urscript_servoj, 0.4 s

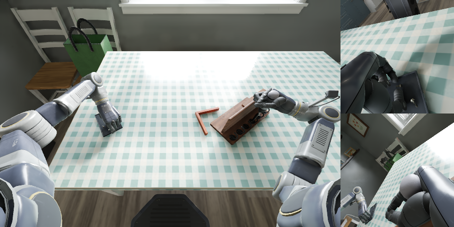R joints 59 40 -22 59 104 -101 5, 481 -332 187, -15 99 -5, 99 15 2, 0, tips 16 21 124, 21 27 114, 7 42 75, -10 38 74, -22 37 73. L joints 35 69 -87 39 101 -112 -128, 454 287 0, -20 5 -98, 73 67 -12, 5, tips 17 -32 106, 18 -61 108, 7 -44 74, -10 -40 66, -21 -39 60. Torso joints 504. Base. Head 0 53. Camera 107 -1 597, 60 0 -80, 0 -100 0
servoj([1.0253, 0.7062, -0.3879, 1.0354, 1.8155, -1.7646, 0.0830]) # right
rq_move(255) # right
set_thumb([0.016, 0.021, 0.124]) # right
set_index([0.021, 0.027, 0.114]) # right
set_middle([0.007, 0.042, 0.075]) # right
set_ring([-0.010, 0.038, 0.074]) # right
set_little([-0.022, 0.037, 0.073]) # right
servoj([0.6135, 1.2112, -1.5266, 0.6788, 1.7709, -1.9525, -2.2281]) # left
rq_move(241) # left
set_thumb([0.017, -0.032, 0.106]) # left
set_index([0.018, -0.061, 0.108]) # left
set_middle([0.007, -0.044, 0.074]) # left
set_ring([-0.010, -0.040, 0.066]) # left
set_little([-0.021, -0.039, 0.060]) # left
set_torso([0.504])
set_base([0.000, 0.000, 0.0000])
set_head([0.0002, 0.9252])

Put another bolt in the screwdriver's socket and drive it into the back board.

servoj([1.0188, 0.7058, -0.3898, 1.0319, 1.8084, -1.7583, 0.0741]) # right
set_thumb([0.025, 0.049, 0.116]) # right
set_index([0.024, 0.013, 0.100]) # right
set_middle([0.007, 0.042, 0.072]) # right
set_ring([-0.010, 0.040, 0.066]) # right
set_little([-0.021, 0.039, 0.060]) # right
servoj([0.6114, 1.2096, -1.5257, 0.6723, 1.7697, -1.9538, -2.2317]) # left
rq_move(235) # left
set_thumb([0.017, -0.030, 0.106]) # left
set_index([0.018, -0.060, 0.108]) # left
set_ring([-0.010, -0.040, 0.065]) # left
set_little([-0.021, -0.039, 0.059]) # left
set_base([0.000, 0.000, -0.0001])
